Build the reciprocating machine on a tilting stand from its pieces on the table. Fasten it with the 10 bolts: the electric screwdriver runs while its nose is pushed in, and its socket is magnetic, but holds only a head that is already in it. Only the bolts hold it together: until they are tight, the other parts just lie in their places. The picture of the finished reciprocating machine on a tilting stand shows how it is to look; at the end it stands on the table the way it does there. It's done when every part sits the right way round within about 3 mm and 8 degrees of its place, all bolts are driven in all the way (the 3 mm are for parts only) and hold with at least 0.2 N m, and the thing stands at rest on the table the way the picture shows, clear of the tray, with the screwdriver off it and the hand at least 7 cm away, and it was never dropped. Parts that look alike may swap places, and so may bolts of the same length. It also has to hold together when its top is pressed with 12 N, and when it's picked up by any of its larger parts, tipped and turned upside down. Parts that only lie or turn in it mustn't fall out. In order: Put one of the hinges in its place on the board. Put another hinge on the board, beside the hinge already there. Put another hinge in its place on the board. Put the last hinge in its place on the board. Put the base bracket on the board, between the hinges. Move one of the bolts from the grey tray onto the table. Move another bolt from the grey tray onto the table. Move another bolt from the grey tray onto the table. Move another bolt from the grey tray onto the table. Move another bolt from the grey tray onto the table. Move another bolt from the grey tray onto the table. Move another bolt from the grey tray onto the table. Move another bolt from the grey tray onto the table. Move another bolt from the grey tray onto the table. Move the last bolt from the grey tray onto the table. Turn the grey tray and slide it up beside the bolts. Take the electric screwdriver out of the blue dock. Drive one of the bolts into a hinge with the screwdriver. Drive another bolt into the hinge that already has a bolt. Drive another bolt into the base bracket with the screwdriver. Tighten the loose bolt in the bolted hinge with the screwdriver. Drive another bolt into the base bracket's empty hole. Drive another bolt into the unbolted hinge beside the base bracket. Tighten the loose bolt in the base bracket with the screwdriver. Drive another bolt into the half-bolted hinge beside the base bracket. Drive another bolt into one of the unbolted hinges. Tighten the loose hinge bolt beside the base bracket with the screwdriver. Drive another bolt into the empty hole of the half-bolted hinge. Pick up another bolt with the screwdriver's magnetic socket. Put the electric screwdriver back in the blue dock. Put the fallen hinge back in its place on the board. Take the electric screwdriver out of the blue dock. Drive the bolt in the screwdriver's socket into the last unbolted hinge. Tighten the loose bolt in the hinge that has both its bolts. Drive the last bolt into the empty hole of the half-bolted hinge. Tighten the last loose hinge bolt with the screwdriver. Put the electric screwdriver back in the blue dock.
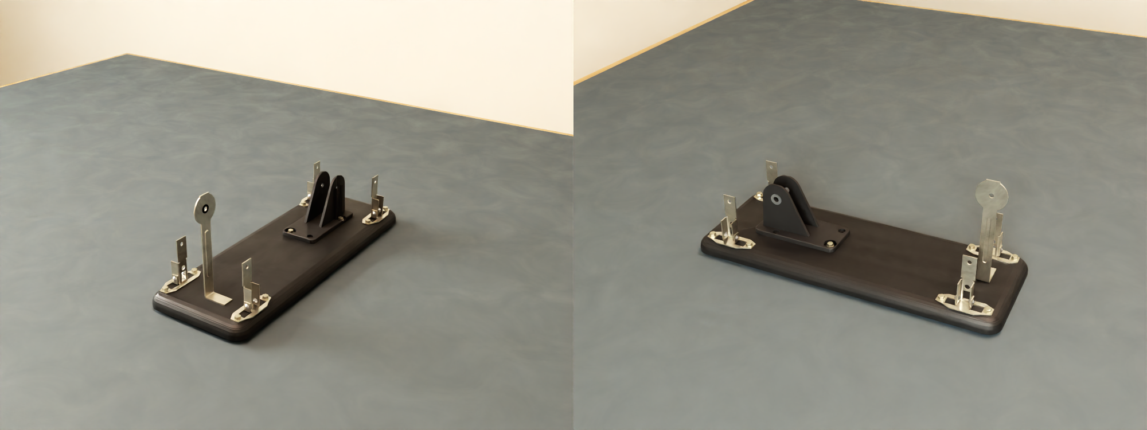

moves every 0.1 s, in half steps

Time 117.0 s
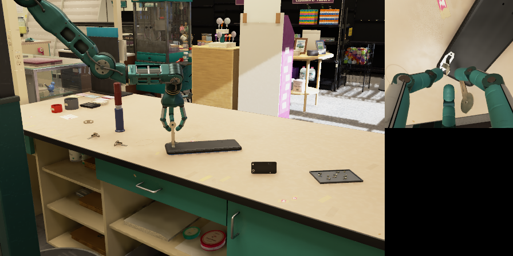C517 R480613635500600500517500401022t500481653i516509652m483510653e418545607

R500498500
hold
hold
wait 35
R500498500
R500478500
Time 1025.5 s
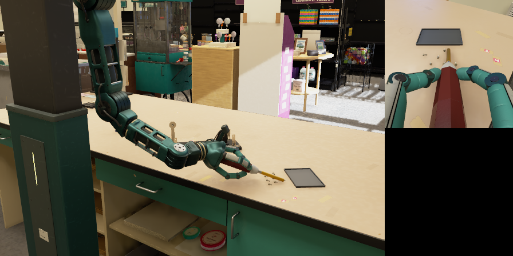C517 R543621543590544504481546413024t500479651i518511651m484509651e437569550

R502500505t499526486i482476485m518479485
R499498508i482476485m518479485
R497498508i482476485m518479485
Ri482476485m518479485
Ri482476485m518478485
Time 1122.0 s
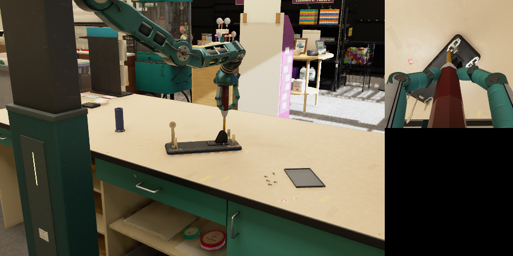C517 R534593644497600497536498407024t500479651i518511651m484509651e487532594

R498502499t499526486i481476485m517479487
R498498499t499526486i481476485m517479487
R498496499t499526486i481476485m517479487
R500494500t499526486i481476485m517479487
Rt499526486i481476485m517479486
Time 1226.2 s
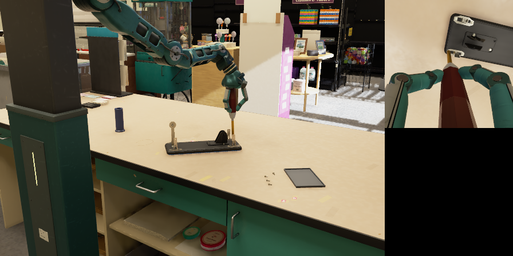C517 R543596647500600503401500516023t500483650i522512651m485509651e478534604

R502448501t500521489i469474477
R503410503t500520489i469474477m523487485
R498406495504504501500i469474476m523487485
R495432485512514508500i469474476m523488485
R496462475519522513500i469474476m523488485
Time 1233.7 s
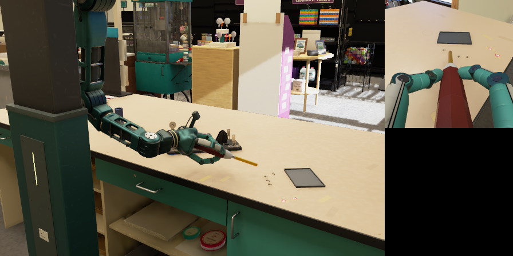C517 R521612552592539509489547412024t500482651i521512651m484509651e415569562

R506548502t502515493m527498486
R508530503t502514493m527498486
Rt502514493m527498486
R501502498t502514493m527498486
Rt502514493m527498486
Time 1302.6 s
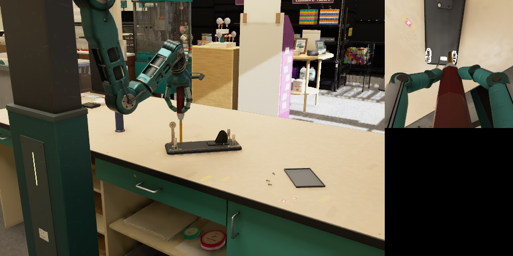C517 R488589620500600501473501404024t500481651i521512651m485509651e441568567

Rt502514493i461490477m528494484
Rt502514493i461490476m528494484
Rt502514493i461490476m528494484
Rt502514493i461490476m528494484
Rt502514493i461490477m528494484
Rt502514493i461490477m528494484
Rt502514493i461490476m528494484
Rt502514493i461490476m528494484
Rt502514493i461490476m528494484
Rt502514493i461490477m528494484
Rt502514493i461490477m528494484
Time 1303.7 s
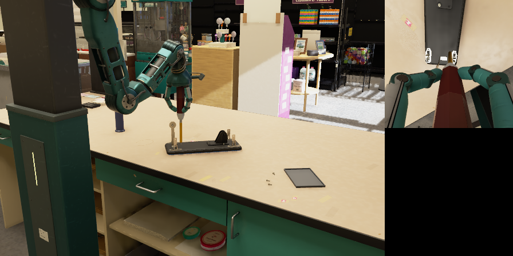C517 R488589620500600501473501404024t500481651i521512651m485509651e441568567

Rt502514493i461490476m528494484
Rt502514493i461490476m528494484
Rt502514493i461490476m528494484
Rt502514493i461490477m528494484
Rt502514493i461490477m528494484
Rt502514493i461490476m528494484
Rt502514493i461490476m528494484
Rt502514493i461490476m528494484
Rt502514493i461490477m528494484
Rt502514493i461490477m528494484
Rt502514493i461490476m528494484
Rt502514493i461490476m528494484
Rt502514493i461490476m528494484
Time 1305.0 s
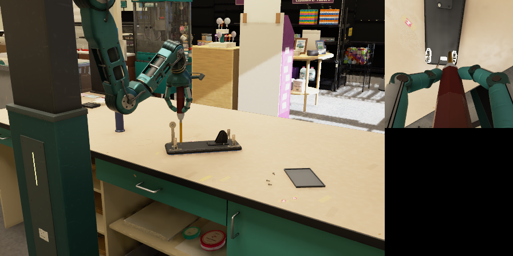C517 R488589620500600501473501404024t500481651i521512651m485509651e441568567

Rt502514493i461490477m528494484
Rt502514493i461490477m528494484
Rt502514493i461490476m528494484
Rt502514493i461490476m528494484
Rt502514493i461490476m528494484
Rt502514493i461490477m528494484
Rt502514493i461490477m528494484
Rt502514493i461490476m528494484
Rt502514493i461490476m528494484
Rt502514493i461490476m528494484
Rt502514493i461490477m528494484
Rt502514493i461490477m528494484
Rt502514493i461490476m528494484
Rt502514493i461490476m528494484
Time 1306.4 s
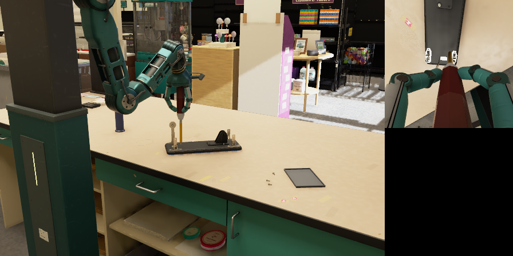C517 R488589620500600501473501404024t500481651i521512651m485509651e441568567

R498500493t502514493i461490476m528494484
R499502478t502514493i461490477m528494484
R499508474t502514493i461490477m528494484
R498512482t502514493i461490476m528494484
R498512493t502514493i461490476m528494484
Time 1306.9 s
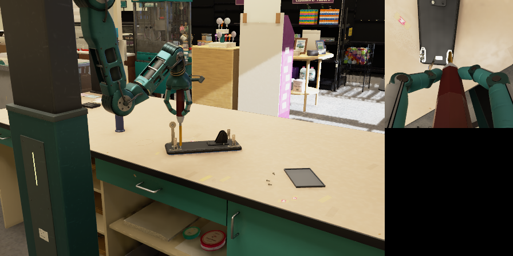C517 R488591616500600501473501404024t500481651i521512651m485509651e439569564

Rt502514493i461490476m528494484
Rt502514493i461490477m528494484
Rt502514493i461490477m528494484
Rt502514493i461490477m528494484
Rt502514493i461490476m528494484
Rt502514493i461490476m528494484
Rt502514493i461490476m528494484
Rt502514493i461490477m528494484
Rt502514493i461490477m528494484
Rt502514493i461490477m528494484
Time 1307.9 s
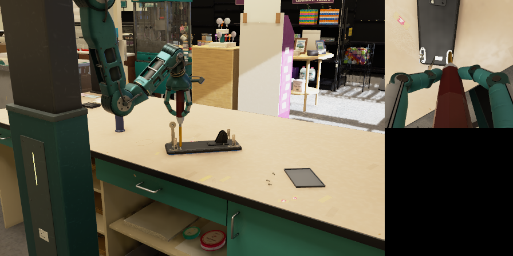C517 R488592616500600501473501404024t500481651i521512651m485509651e438569564

Rt502514493i461490476m528494484
Rt502514493i461490476m528494484
Rt502514493i461490476m528494484
Rt502514493i461490477m528494484
Rt502514493i461490477m528494484
Rt502514493i461490477m528494484
Rt502514493i461490476m528494484
Rt502514493i461490476m528494484
Rt502514493i461490477m528494484
Rt502514493i461490477m528494484
Rt502514493i461490477m528494484
Rt502514493i461490476m528494484
R501498498t502514493i461490476m528494484
Rt502514493i461490477m528494484
R501500498t502514493i461490477m528494484
R500502500t502514493i461490477m528494484
R498504499t502514493i461490476m528494484
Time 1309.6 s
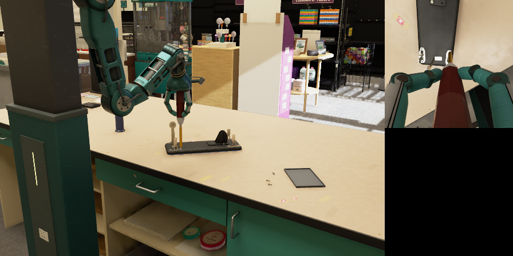C517 R488592616500600501472501404024t500481651i521512651m485509651e438569564

R498504499t502514493i461490476m528494484
R500504500t502514493i461490477m528494484
R500506500t502514493i461490477m528494484
R500506500t502514493i461490477m528494484
Rt502514493i461490476m528494484
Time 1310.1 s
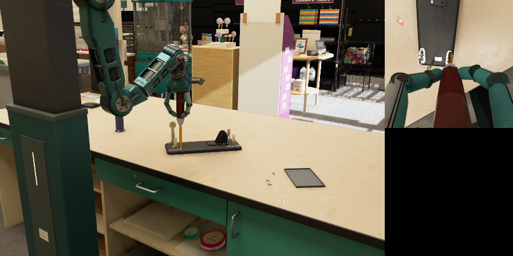C517 R488593616501600501472502404024t500481651i521512651m485509651e437569563

Rt502514493i461490476m528494484
Rt502514493i461490476m528494484
Rt502514493i461490477m528494485
Rt502514493i461490477m528494485
Rt502514493i461490477m528494485
Rt502514493i461490476m528494484
Rt502514493i461490476m528494484
Rt502514493i461490477m528494485
Rt502514493i461490477m528494485
Rt502514493i461490477m528494485
Rt502514493i461490477m528494485
Rt502514493i461490477m528494485
Rt502514493i461490477m528494485
Rt502514493i461490477m528494485
Rt502514493i461490477m528494485
Rt502514493i461490477m528494485
R500502500t502514493i461490477m528494485
R500498500t502514493i461490477m528494485
R500494500t502514493i461490477m528494485
R500494500t502514493i461490476m528494484
R500494500t502514493i461490476m528494484
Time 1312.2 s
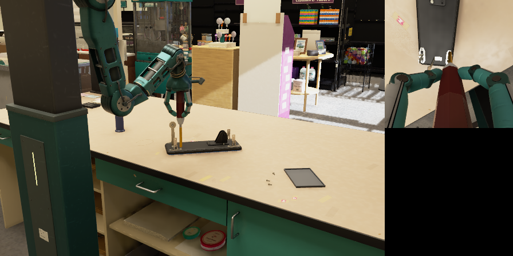C517 R488592616500600501473501404024t500481651i521512651m485509651e438569564

Rt502514493i461490476m528494484
Rt502514493i461490476m528494484
R500500500t502514493i461490476m528494484
R500502500t502514493i461490476m528494484
R500504500t502514493i461490476m528494484
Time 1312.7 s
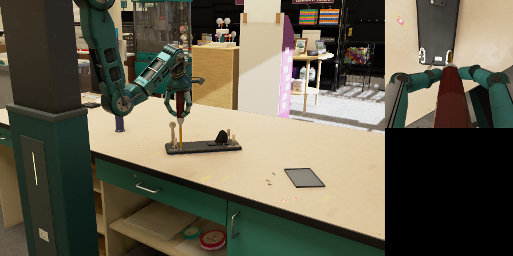C517 R488593616500600501473501404024t500481651i521512651m485509651e438569564

R500504500t502514493i461490476m528494484
R500504500t502514493i461490476m528494484
R500502500t502514493i461490476m528494484
Rt502514493i461490476m528494484
Rt502514493i461490476m528494484
Rt502514493i461490476m528494484
Rt502514493i461490476m528494484
Rt502514493i461490476m528494484
Rt502514493i461490476m528494484
Rt502514493i461490476m528494484
Rt502514493i461490476m528494484
Rt502514493i461490476m528494484
Rt502514493i461490476m528494484
R498498499t502514493i461490476m528494484
Rt502514493i461490476m528494484
R498496499t502514493i461490476m528494484
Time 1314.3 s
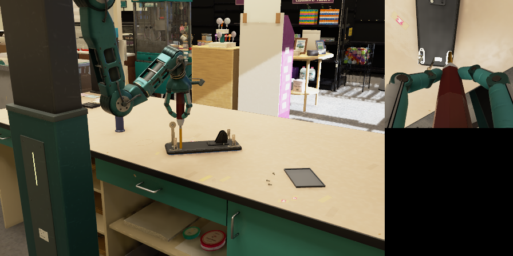C517 R488594616500600501473501404024t500481651i521512651m485509651e437569563

R498498499t502514493i461490476m528494484
R500500500t502514493i461490476m528494484
R500504500t502514493i461490477m528494484
R500504500t502514493i461490477m528494484
Rt502514493i461490477m528494484
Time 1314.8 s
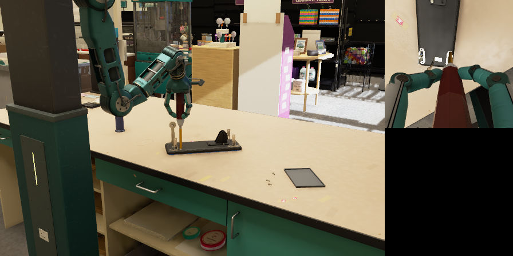C517 R488594616500600501473501404024t500481651i521512651m485509651e437569563

R500504500t502514493i461490476m528494484
Rt502514493i461490476m528494484
R500504500t502514493i461490476m528494484
Rt502514493i461490477m528494485
Rt502514493i461490477m528494485
Rt502514493i461490476m528494484
Rt502514493i461490476m528494484
Rt502514493i461490476m528494484
Rt502514493i461490477m528494485
Rt502514493i461490477m528494485
R500506500t502514493i461490477m528494485
R500508500t502514493i461490476m528494484
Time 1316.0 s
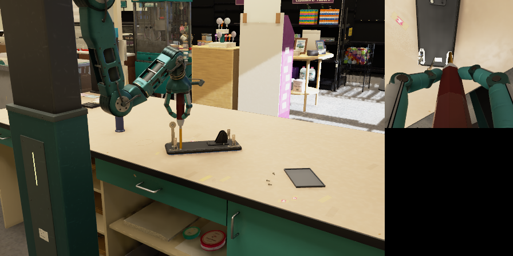C517 R488594616501600501473501404024t500481651i521512651m485509651e437569563

R498510499t502514493i461490476m528494484
R498510499t502514493i461490477m528494485
Rt502514493i461490477m528494485
Rt502514493i461490477m528494485
Rt502514493i461490477m528494485
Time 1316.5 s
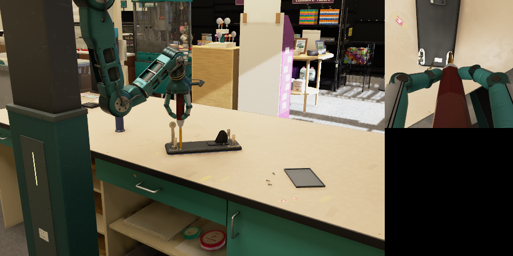C517 R488595616501600502473502404024t500481651i521512651m485509651e437569563

Rt502514493i461490477m528494485
Rt502514493i461490477m528494485
R498508499t502514493i461490477m528494485
Rt502514493i461490477m528494485
Rt502514493i461490477m528494485
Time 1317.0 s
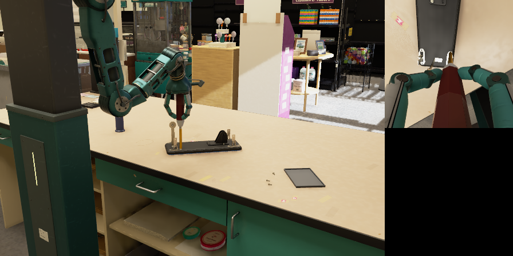C517 R488595616501600502473502404024t500481651i521512651m485509651e437569563

R499508497t502514493i461490477m528494485
Rt502514493i461490477m528494485
Rt502514493i461490477m528494485
Rt502514493i461490477m528494485
Rt502514493i461490477m528494485
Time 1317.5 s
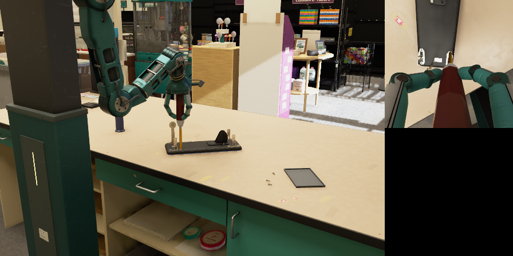C517 R488595616501600502473502404024t500481651i521512651m485509651e437569563

Rt502514493i461490477m528494485
R500506500t502514493i461490477m528494485
R500504500t502514493i461490477m528494485
R500502500t502514493i461490477m528494485
R498500499t502514493i461490477m528494485
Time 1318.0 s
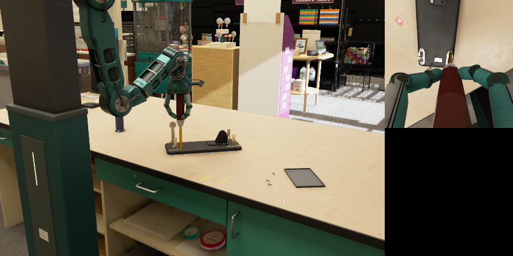C517 R488595616501600501473501404024t500481651i521512651m485509651e437569563

R499500497t502514493i461490477m528494485
Rt502514493i461490477m528494485
R500502500t502514493i461490477m528494485
Rt502514493i461490477m528494485
Rt502514493i461490477m528494485
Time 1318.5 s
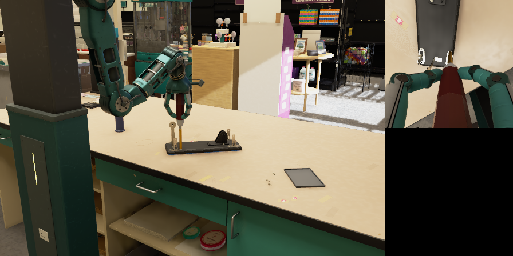C517 R488594616500600501473501404024t500481651i521512651m485509651e437569563

Rt502514493i461490477m528494485
Rt502514493i461490477m528494485
Rt502514493i461490477m528494484
Rt502514493i461490477m528494484
Rt502514493i461490477m528494485
Rt502514493i461490477m528494485
Rt502514493i461490477m528494485
Rt502514493i461490477m528494484
Rt502514493i461490477m528494484
Rt502514493i461490477m528494485
Rt502514493i461490477m528494485
Rt502514493i461490477m528494485
Rt502514493i461490477m528494484
Rt502514493i461490477m528494484
Rt502514493i461490477m528494485
Rt502514493i461490477m528494485
Rt502514493i461490477m528494485
Rt502514493i461490477m528494484
Rt502514493i461490477m528494484
Rt502514493i461490477m528494484
Rt502514493i461490477m528494485
Rt502514493i461490477m528494485
Rt502514493i461490477m528494484
Rt502514493i461490477m528494484
Rt502514493i461490477m528494484
Rt502514493i461490477m528494485
Rt502514493i461490477m528494485
Rt502514493i461490477m528494484
Rt502514493i461490477m528494484
Rt502514493i461490477m528494484
Rt502514493i461490477m528494485
Rt502514493i461490477m528494485
Rt502514493i461490477m528494484
Rt502514493i461490477m528494484
Rt502514493i461490477m528494484
Rt502514493i461490477m528494485
Rt502514493i461490477m528494485
Rt502514493i461490477m528494484
Rt502514493i461490477m528494484
Rt502514493i461490477m528494484
Rt502514493i461490477m528494485
Rt502514493i461490477m528494485
Rt502514493i461490477m528494484
Rt502514493i461490477m528494484
Rt502514493i461490477m528494484
Rt502514493i461490477m528494485
Rt502514493i461490477m528494485
Rt502514493i461490477m528494484
Rt502514493i461490477m528494484
Rt502514493i461490477m528494484
Rt502514493i461490477m528494484
Rt502514493i461490477m528494484
Rt502514493i461490477m528494485
Rt502514493i461490477m528494485
Rt502514493i461490477m528494484
Rt502514493i461490477m528494484
Rt502514493i461490477m528494484
Rt502514493i461490477m528494484
Rt502514493i461490477m528494484
Rt502514493i461490477m528494484
Rt502514493i461490477m528494484
Rt502514493i461490477m528494485
Rt502514493i461490477m528494485
Rt502514493i461490477m528494484
Rt502514493i461490477m528494484
R500486500t502514493i461490477m528494484
R500464500t502514493i461490477m528494484
R514436509500494500500t502514493i461490476m528494484
R530422517498486499500t502514493i461490476m528494484
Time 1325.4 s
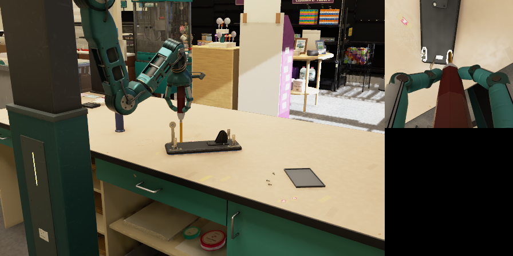C517 R489586617500600501475501403024t500481651i521512651m485509651e441568566

R549420528496480501500t502514493i461490476m528494484
R563428537493474502500t502514493i461490477m528494485
R574448543494468500500t502514493i461490477m528494485
R581470546496466501500t502514493i461490476m528494484
R583486546499464502500t502514493i461490476m528494484
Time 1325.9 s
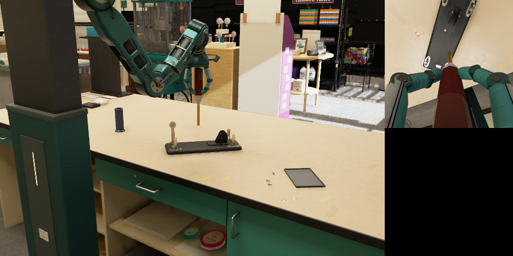C517 R508572628500600496502496400024t500481651i521512651m485509651e464557582

R585492547502464501500t502514493i461490476m528494484
R585508547504464499500t502514493i461490477m528494484
R583524548506466500500t502515493i461490477m528494484
R574544543506470500500t502515493i461490476m528494484
R558560533506476500500t502514493i461490476m528494484
